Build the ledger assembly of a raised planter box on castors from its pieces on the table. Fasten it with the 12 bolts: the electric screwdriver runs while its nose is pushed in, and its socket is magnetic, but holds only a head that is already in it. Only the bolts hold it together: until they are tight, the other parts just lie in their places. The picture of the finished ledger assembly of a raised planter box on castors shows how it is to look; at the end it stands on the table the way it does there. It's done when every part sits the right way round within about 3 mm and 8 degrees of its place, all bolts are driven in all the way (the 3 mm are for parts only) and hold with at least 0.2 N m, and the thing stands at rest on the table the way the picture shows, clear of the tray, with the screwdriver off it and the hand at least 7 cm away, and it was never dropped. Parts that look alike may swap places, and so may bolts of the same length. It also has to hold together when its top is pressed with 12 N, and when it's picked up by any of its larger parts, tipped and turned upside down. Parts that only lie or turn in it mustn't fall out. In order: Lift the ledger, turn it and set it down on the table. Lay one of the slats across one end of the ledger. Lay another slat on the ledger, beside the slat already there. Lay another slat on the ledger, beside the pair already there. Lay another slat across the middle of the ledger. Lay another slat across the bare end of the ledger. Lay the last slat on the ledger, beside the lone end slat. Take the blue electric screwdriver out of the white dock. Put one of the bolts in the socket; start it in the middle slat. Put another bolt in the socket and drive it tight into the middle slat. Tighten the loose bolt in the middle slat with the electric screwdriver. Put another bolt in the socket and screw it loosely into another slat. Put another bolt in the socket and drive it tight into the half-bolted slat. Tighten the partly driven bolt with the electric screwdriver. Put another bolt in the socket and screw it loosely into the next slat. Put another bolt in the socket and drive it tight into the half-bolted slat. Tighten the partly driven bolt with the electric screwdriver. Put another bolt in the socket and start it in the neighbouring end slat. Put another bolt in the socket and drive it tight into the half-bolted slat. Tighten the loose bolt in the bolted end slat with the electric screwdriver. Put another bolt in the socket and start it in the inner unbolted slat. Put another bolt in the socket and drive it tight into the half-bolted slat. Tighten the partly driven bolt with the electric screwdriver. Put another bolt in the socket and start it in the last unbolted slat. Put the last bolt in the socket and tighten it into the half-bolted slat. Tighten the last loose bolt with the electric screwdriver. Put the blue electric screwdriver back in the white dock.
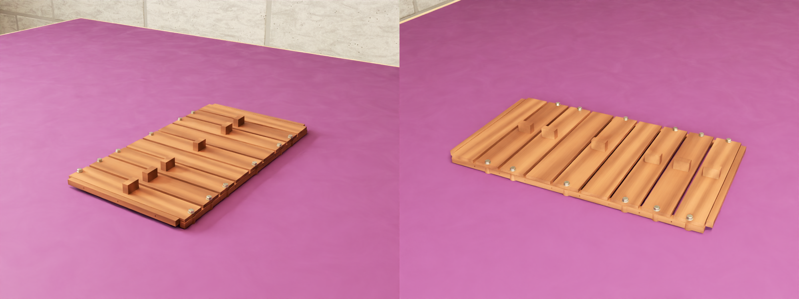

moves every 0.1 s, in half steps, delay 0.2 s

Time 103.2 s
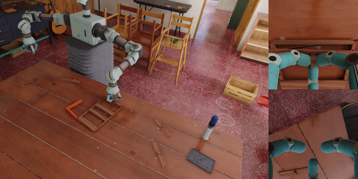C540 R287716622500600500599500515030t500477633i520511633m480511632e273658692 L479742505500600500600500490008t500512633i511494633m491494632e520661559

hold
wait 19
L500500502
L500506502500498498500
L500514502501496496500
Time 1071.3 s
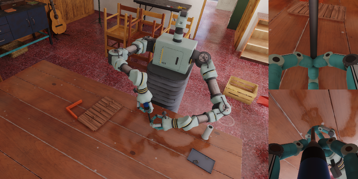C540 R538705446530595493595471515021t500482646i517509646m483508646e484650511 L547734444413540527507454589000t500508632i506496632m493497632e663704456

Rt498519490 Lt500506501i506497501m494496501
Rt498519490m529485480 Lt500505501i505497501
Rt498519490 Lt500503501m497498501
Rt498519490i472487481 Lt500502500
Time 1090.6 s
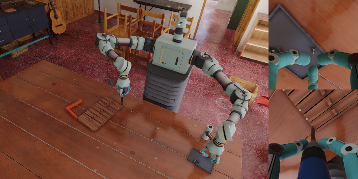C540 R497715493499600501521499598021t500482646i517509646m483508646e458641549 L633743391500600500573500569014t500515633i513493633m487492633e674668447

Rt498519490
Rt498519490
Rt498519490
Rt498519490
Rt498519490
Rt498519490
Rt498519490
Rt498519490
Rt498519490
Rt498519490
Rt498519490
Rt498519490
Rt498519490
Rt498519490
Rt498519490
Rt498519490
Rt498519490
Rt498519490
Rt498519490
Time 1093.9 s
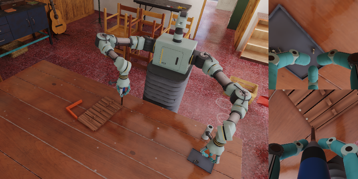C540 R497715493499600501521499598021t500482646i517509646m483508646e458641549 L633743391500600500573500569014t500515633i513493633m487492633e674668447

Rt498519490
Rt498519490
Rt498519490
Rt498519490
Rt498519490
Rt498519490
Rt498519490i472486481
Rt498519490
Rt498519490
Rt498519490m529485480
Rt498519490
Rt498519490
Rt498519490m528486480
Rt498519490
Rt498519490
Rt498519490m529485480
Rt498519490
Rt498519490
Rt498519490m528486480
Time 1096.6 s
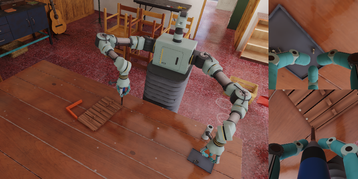C540 R497715493499600501521499598021t500482646i517509646m483508646e458641549 L633743391500600500573500569014t500515633i513493633m487492633e674668447

Rt498519490
Rt498519490m528486480
Rt498519490
Rt498519490
Rt498519490
Rt498519490m529485480
Rt498519490
Rt498519490
Rt498519490
Rt498519490
Rt498519490m528486480
Rt498519490
Rt498519490
Rt498519490m529485480
R498498500t498519490
R496502499t498519490
R496502499t498519490
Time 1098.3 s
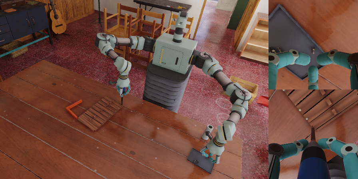C540 R497715493499600501521499598021t500482646i517509646m483508646e458641549 L633743391500600500573500569014t500515633i513493633m487492633e674668447

R498502498t498519490
Rt498519490
Rt498519490
R500498502t498519490
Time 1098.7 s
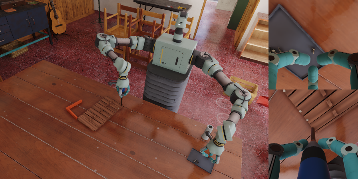C540 R497716493499600502521499598021t500482646i517509646m483508646e458642548 L633743391500600500573500569014t500515633i513493633m487492633e674668447

R500500502t498519490
Rt498519490
R499502504t498519490
Rt498519490m528486480
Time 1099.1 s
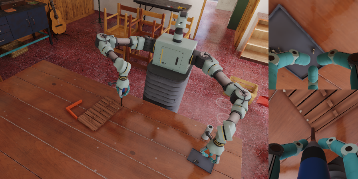C540 R497717492499600502521499598021t500482646i517509646m483508646e458642548 L633743391500600500573500569014t500515633i513493633m487492633e674668447

Rt498519490
R500496502t498519490
Rt498519490
Rt498519490
Rt498519490m529485480
Rt498519490i472487481
Rt498519490
Rt498519490m528486480
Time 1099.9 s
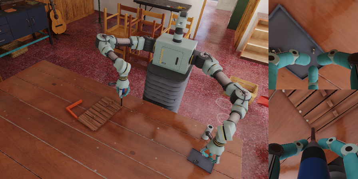C540 R497717493499600501521499598021t500482646i517509646m483508646e458642548 L633743391500600500573500569014t500515633i513493633m487492633e674668447

Rt498519490
Rt498519490
Rt498519490
Rt498519490
Rt498519490
Rt498519490
Rt498519490
Rt498519490
Rt498519490
Rt498519490
Rt498519490
Rt498519490
Rt498519490
Rt498519490
Rt498519490
Rt498519490
Rt498519490
Rt498519490
Rt498519490
Rt498519490
Rt498519490
Rt498519490
Rt498519490
Rt498519490
Rt498519490
Rt498519490
Rt498519490
Rt498519490
Rt498519490
Rt498519490
Rt498519490
Rt498519490
Rt498519490
Rt498519490
Rt498519490
Rt498519490
Rt498519490
Rt498519490
Rt498519490
Rt498519490
Rt498519490
Rt498519490
Rt498519490
Rt498519490
Rt498519490
Rt498518490
Rt498518490
Rt498519490m529486480
Rt498519490
Rt498519490
Rt498518490m528486480
Rt498518490
Rt498519490
Rt498519490
Rt498519490
Rt498518490
Rt498518490
Rt498519490
R501496504t498519490
R501496506t498518490
Rt498518490
R501496506t498519490
Rt498519490m529486480
Rt498518490
R499498504t498518490
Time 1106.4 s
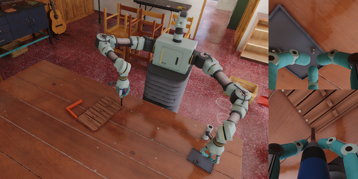C540 R497717493499600501521499598021t500482646i517509646m483508646e458642549 L633743391500600500573500569014t500515633i513493633m487492633e674668447

R499502504t498518490
R500504502t498519490
R500502502t498519490
Rt498518490
Rt498518490m528486480
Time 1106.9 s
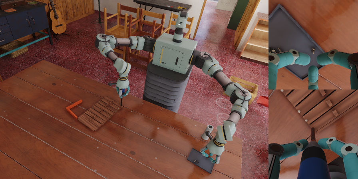C540 R497718493499600501521499598021t500482646i517509646m483508646e458643549 L633743391500600500573500569014t500515633i513493633m487492633e674668447

R500498502t498518490
Rt498518490
Rt498518490
Rt498518490
Rt498518490
Rt498518490
Rt498518490
Rt498518490
Rt498518490
Rt498518490
Rt498518490
Rt498518490
Rt498518490
Rt498518490
Rt498518490
Rt498518490
Rt498518490
Rt498518490
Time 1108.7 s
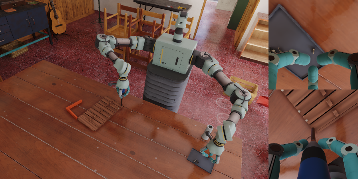C540 R497718493499600502521499598021t500482646i517509646m483508646e458643548 L633743391500600500573500569014t500515633i513493633m487492633e674668447

Rt498518490
Rt498518490
Rt498518490
Rt498518490
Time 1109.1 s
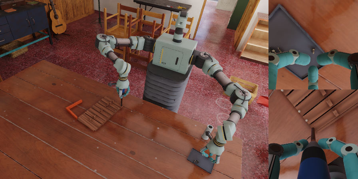C540 R497718493499600502521499598021t500482646i517509646m483508646e458643548 L633743391500600500573500569014t500515633i513493633m487492633e674668447

Rt498518490i472486480
Rt498518490
Rt498518490
Rt498518491
Rt498518491
Rt498518491
Rt498518490
Rt498518490
Rt498518490
Rt498518490
Rt498518490
Rt498518490
Rt498518491
Rt498518491
Rt498518490
Rt498518490
Rt498518490
Rt498518491
Rt498518491
Rt498518490
Rt498518490
Rt498518490
Rt498518491
Rt498518491
Rt498518490
Rt498518490
Rt498518490
Rt498518491
Rt498518491
Rt498518490
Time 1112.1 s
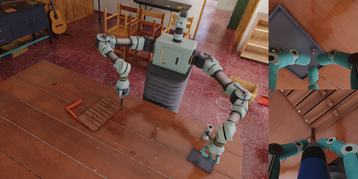C540 R497718493499600502521499598021t500482646i517509646m483508646e458643548 L633743391500600500573500569014t500515633i513493633m487492633e674668447

Rt498518490
Rt498518490
Rt498518491
Rt498518491
Rt498518490
Rt498518490
Rt498518490
Rt498518491
Rt498518490
Rt498518490
Rt498518490
Rt498518491
Rt498518491
Rt498518490
Rt498518490
Rt498518490m529485480
Rt498518491
R500500502t498518490
R500504502t498518490m528486480
R500506502t498518490
R500508502t498518490m529485479
R498508502t498518490
Rt498518491m529485480
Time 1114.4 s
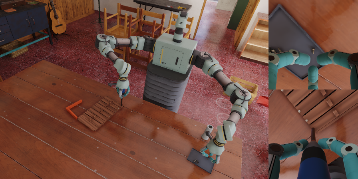C540 R497719493499600502521499598021t500482646i517509646m483508646e458643548 L633743391500600500573500569014t500515633i513493633m487492633e674668447

Rt498518490m528486480
Rt498518490
Rt498518490
Rt498518490
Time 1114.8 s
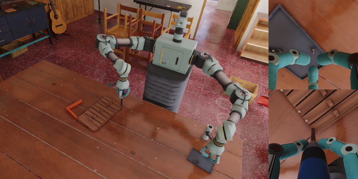C540 R497719493499600502521499598021t500482645i517509646m483508646e458644548 L633743391500600500573500569014t500515633i513493633m487492633e674668447

Rt498518490
Rt498518490
Rt498518490
Rt498518490m528485480
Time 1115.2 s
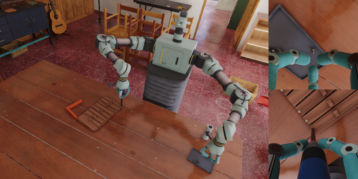C540 R497719493499600502521499598021t500482645i517509646m483508646e458644548 L633743391500600500573500569014t500515633i513493633m487492633e674668447

Rt498518490
Rt498518490
Rt498518490
Rt498518490
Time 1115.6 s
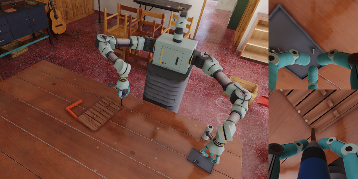C540 R497719493499600502521499598021t500482645i517509646m483508646e458644548 L633743391500600500573500569014t500515633i513493633m487492633e674668447

R501502504t498518490
R501500504t498518490
R499498504t498518491
R498496502t498518490m529485479
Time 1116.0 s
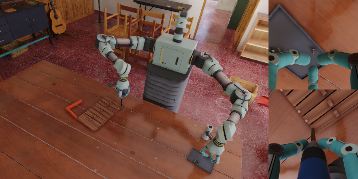C540 R497719493499600502521499598021t500482645i517509646m483508646e458644548 L633743391500600500573500569014t500515633i513493633m487492633e674668447

Rt498518491m528486480
Rt498518491
Rt498518491m528486481
Rt498518490m528486480
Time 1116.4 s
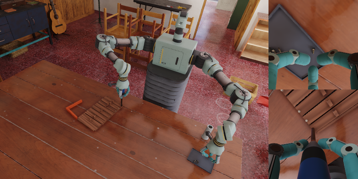C540 R497719493499600502521499598021t500482646i517509646m483508646e458643548 L633743391500600500573500569014t500515633i513493633m487492633e674668447

Rt498518490
Rt498518490
Rt498518490
Rt498518490
Rt498518490
Rt498518490
Rt498518490
Rt498518490
Rt498518490
Rt498518490
Rt498518490
Rt498518490
Rt498518490
Rt498518490
Rt498518490
Rt498518490
Rt498518490
Rt498518490
Rt498518490
Rt498518490
Rt498518490
Rt498518490
Rt498518490
Rt498518490
Rt498518490
Rt498518490
Rt498518490
Rt498518490
Rt498518490
Rt498518490
Rt498518490m529486480
Rt498518491
Rt498518490
Rt498518490m528486480
Rt498518490
Rt498518490
Rt498518491
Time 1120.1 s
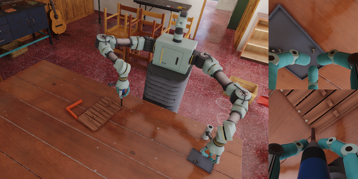C540 R497719493499600502521499598021t500482646i517509646m483508646e458643548 L633743391500600500573500569014t500515633i513493633m487492633e674668447

Rt498518491
Rt498518490
Rt498518490
Rt498518490
Rt498518490
Rt498518491
Rt498518491
Rt498518490
Rt498518490
Rt498518490
Rt498518490m529486480
Rt498518491
Rt498518490
Rt498518490m528486480
Rt498518490
Rt498518491
Rt498518491
Rt498518491
Rt498518490
Rt498518490m529486480
Rt498518490
Rt498518490
Rt498518490m528486480
Rt498518490
Rt498518491
Rt498518491
Rt498518490
Rt498518490
Rt498518490m529486480
Rt498518491
R499498504498500498500t498518490
R495498507495500497500t498518490m528486480
R489498510492500491500t498518490
R482498515487500484500t498518491m529486480
R475500520482500477500t498518491
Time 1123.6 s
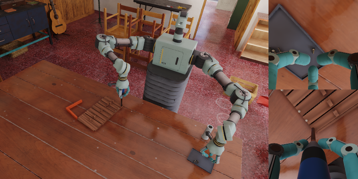C540 R496719494500600500521500598021t500482646i517509646m483508646e457644549 L633743391500600500573500569014t500515633i513493633m487492633e674668447

R468502526479500471500t498518490
R464504528476500467500t498518490
R462508529476500465500t498518490m528486480
R466508526476500467500t498518490
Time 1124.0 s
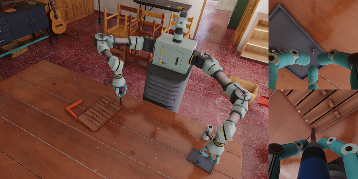C540 R492719496514599491522506597021t500482646i517509646m483508646e453648562 L633743391500600500573500569014t500515633i513493633m487492633e674668447

R469510523477500471500t498518491m529486480
R477506518482500477500t498518490m528486480
R482500515487500484500t498518490
R489494508t498518490
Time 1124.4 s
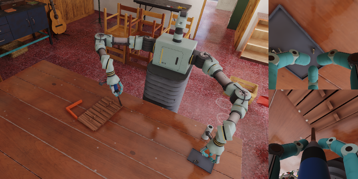C540 R487721500532592477524515596021t500482646i517509646m483508646e451655579 L633742391500600500573500569014t500515633i513493633m487492633e674668447

R495486507t498518490m529486479
R499482504t498518490 L502498502
R499480504t498518491m529486480
R499484504500500500500t498518491
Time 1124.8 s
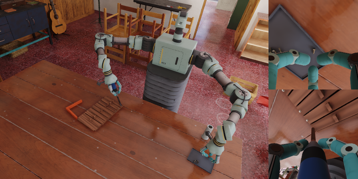C540 R485720501537589474525518595021t500482646i517509646m483508646e451657586 L633743391500600500573500569014t500515633i513493633m487492633e674668447

Rt498518491
R500494502t498518490
Rt498518490
Rt498518490
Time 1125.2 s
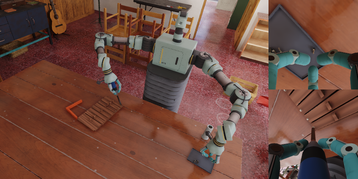C540 R485719502537589474525518595021t500482646i517509646m483508646e451656586 L633743391500600500573500569014t500515633i513493633m487492633e674668447

Rt498518490
Rt498518490
Rt498518490
Rt498518490
Rt498518490
Rt498518490
Rt498518490
Rt498518490
Rt498518490
Rt498518490
Rt498518490
Rt498518490
Rt498518490
Rt498518490
Rt498518490
Rt498518490
Rt498518490
Rt498518490
Rt498518490
Rt498518490
Rt498518490
Rt498518490
Rt498518490
Rt498518490
Rt498518490
Rt498518490
Rt498518490i471487480
Rt498518490
Rt498518491
Rt498518490m528486480
Rt498518490
Rt498518490
Rt498518491
Rt498518491
Rt498518490
Rt498518490
Rt498518490
Rt498518490
Rt498518491
Rt498518491
Rt498518490
Rt498518490
Rt498518490m529486480
Rt498518490
Rt498518490
Rt498518490
Rt498518490
Rt498518490
Rt498518490
Rt498518490
Rt498518490
Rt498518490i472486480
Rt498518490
Rt498518491
Rt498518491
Rt498518491
Rt498518490
Rt498518490
Rt498518490
Rt498518490
Rt498518490
Rt498518490
Rt498518490
Rt498518490
Rt498518490
Rt498518490
Rt498518490
Rt498518490
Rt498518490
Rt498518490
Rt498518490
Rt498518490
Rt498518490
Rt498518490
Rt498518490
Rt498518490
Rt498518490
Rt498518490
Rt498518490
Rt498518490
Rt498518490
Rt498518490
Rt498518490
Rt498518490
Rt498518491
Rt498518491
Rt498518490
Rt498518490
Rt498518490
Rt498518490
Rt498518490i471487480
Rt498518490
Rt498518491
Rt498518490m528486480
Rt498518490
Rt498518490
Rt498518490
Rt498518490
Rt498518490
Rt498518491
Rt498518491
Rt498518490
Rt498518490
Rt498518490
Rt498518490m529486480
Rt498518490
Rt498518490
Rt498518490m528486480
Rt498518490
Rt498518490
Rt498518491
Rt498518491m529486480
Rt498518490 L501498504500506500500
Rt498518490 L499502506500524500500
Rt498518490 L497508509500550500500
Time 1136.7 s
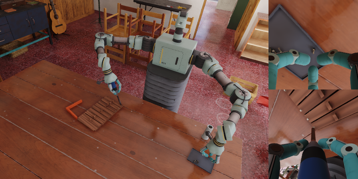C540 R485719502537589474525518595021t500482646i517509646m483508646e451656586 L633743391500600500573500569014t500515633i513493633m487492633e674668447

Rt498518490 L496514513500578500500
Rt498518490 L496518513500588502500
Rt498518490 L496522513500572502500
Rt498518490 L499524508500546500500
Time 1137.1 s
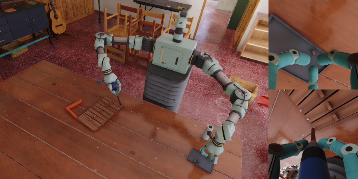C540 R485719502537589474525518595021t500482646i517509646m483508646e451656586 L632744392500600500587500550014t500515633i513493633m487492633e674669447

Rt498518490 L499522504
Rt498518490 L494514503500508500500
Rt498518490i472486480 L490508502
Rt498518490 L486502502
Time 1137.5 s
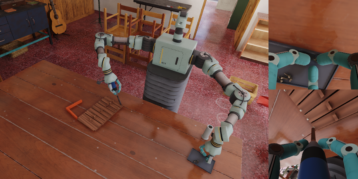C540 R485719502537589474525518595021t500482646i517509646m483508646e451656586 L632748393500600500598500517014t500515633i513493633m487492633e674670447

Rt498518490 L486504502
Rt498518491 L486504502
Rt498518491 L486504500
Rt498518491 L486502498
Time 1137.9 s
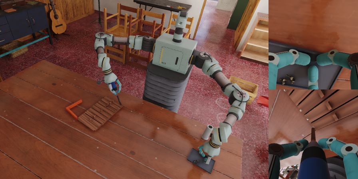C540 R485719502537589474525518595021t500482646i517509646m483508646e451656586 L630749393500600500599500516014t500515632i513493633m487492633e672671447

Rt498518490 L488500498
Rt498518490 L488498498
Rt498518490 L491494497i500499500
Rt498518490 L493484495
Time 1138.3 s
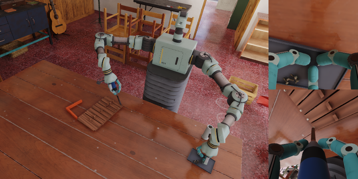C540 R485719501537589474525518595021t500482646i517509646m483508646e451656586 L627750393500600500599500517014t500515632i513493632m487492632e670671446

Rt498518490 L496466490
Rt498518490 L493450485
Rt498518490 L493448481
Rt498518490 L493458481
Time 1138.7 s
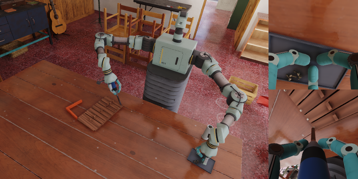C540 R485719501537589474525518595021t500482646i517509646m483508646e451656586 L626748392500600500599500517014t500515633i513492632m487492632e669671445

Rt498518490 L494474489
Rt498518490
Rt498518490
Rt498518490
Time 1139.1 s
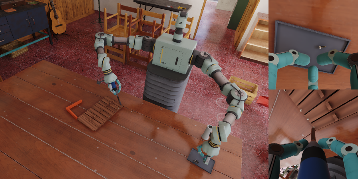C540 R485719502537589474525518595021t500482646i517509646m483508646e451656586 L624741388500600500599500517014t500515633i513492632m487492632e666667444

Rt498518490
Rt498518490
Rt498518490
Rt498518490
Rt498518490
Rt498518490
Rt498518490
Rt498518490
Rt498518490
Rt498518490
Rt498518490
Rt498518490
Rt498518490
Rt498518490
Rt498518491
Rt498518491
Rt498518490
Rt498518490
Rt498518490
Rt498518490
Rt498518490
Rt498518490
Rt498518491
Rt498518491
Rt498518490
Rt498518490
Rt498518490i471487480
Rt498518490
Rt498518490
Rt498518490
Rt498518490
Rt498518490
Rt498518490
R500492502t498518490 L502496502498504500500
R500486502t498518490 L502496502498516500500
R500476502t498518490 L504496501500536500500
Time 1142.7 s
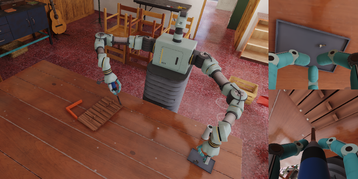C540 R485719502537589474525518595021t500482646i517509646m483508646e451656586 L624741388500600500599500517014t500515633i513492632m487492632e666667444

R502464502t498518490 L505498503500560500500
R502452502t498518490 L507498503500582500500
R502440502t498518490 L507496503500604500500
R504436499500502500500t498518490e501474494 L507494503500616500500
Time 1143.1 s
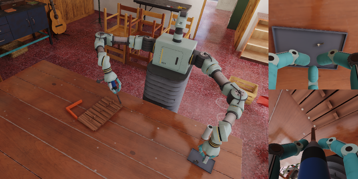C540 R485715501537589474525518595021t500482646i517509646m483508646e451655587 L625741388500600500600500493014t500515633i513492632m487492632e666666444

R509436494502504500500t498518490m528486480 L507494503500624500500
R518444485506508497500t498518490 L507496503500626502500
R528456473510516496500t498518490 L509498503500626500500
R538468459513522496500t498518490 L509496503500626500500
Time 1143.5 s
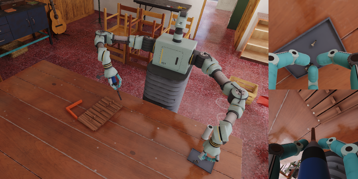C540 R485705501537589473526517595021t500482646i517509646m483508646e451651587 L626740388500600500573500432014t500515633i513492632m487492632e667665444

R548480449517530495500t498518490m529486480 L507496503500626500500
R557484442519532495500t498518491 L507494503500626500500
R563488439521536492500t498518490 L507496503500626500500
R563488439519536493500t498518490 L509496503500626500500
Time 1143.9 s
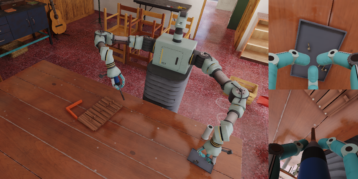C540 R492700494536590476539508592021t500482646i517509646m483508646e451648578 L627740389500600501507501400014t500515633i513492632m487492632e667663444

R563488439519538495500t498518490 L509496505500626502500
R561488439519538495500t498518490e527480402 L507496505500626502500
R561488437519538495500t498518490 L507494505500626500500
R561488439519536495500t498518490 L507494503500626500500
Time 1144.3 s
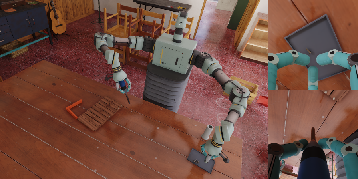C540 R502699483535592480558496581021t500482646i517509646m483508646e453646562 L628740389500600501437501422014t500515633i513492632m487492632e668661444

R561488437520536497500t498518490 L509494503500626500500
R561488437520536497500t498518490 L507496503500626500500
R561488437518538497500t498518490 L507496505500626500500e493488497
R561486437518538497500t498518490 L507494505500626500500
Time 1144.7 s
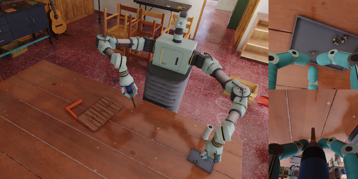C540 R513698472533593484574485565021t500482646i517509646m483508646e459642546 L629740389500600500401500486014t500515633i513492632m487492632e668660444

R561488437518538497500t498518490 L507494505500626500500
R561486437518538497500t498518490i472486480 L507494503500624500500
R561488439518538497500t498518490 L507498503500620500500
R557490442518536499500t498518490 L507502503500610502500
